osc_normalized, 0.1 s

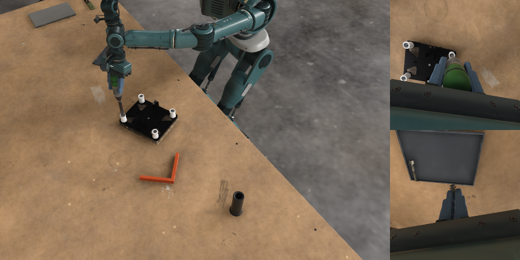R 484 -255 55, 2 15 -99, -64 -76 -12, 4. L 674 162 222, 24 11 -96, 43 -90 0, 33. Base. Camera 987 1182 1256, -34 -52 -78, -83 55 0

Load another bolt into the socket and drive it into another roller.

[0.009, 0.089, 0.021, 0.108, -0.060, 0.176, 1.00, -0.020, -0.018, 0.041, 0.000, 0.000, 0.000, 0.99, 0.000, 0.000, 0.000]
